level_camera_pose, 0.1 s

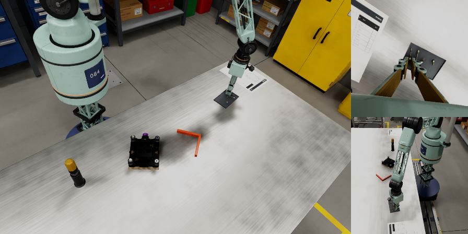R 439 985 1072, 0 100 0, -42 0 -91, 10. Base. Camera 1011, 7 76 64, 100 -9 0
R610746518500600500458500409010 B500500500

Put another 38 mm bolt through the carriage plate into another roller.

R610743518500600500458500409006
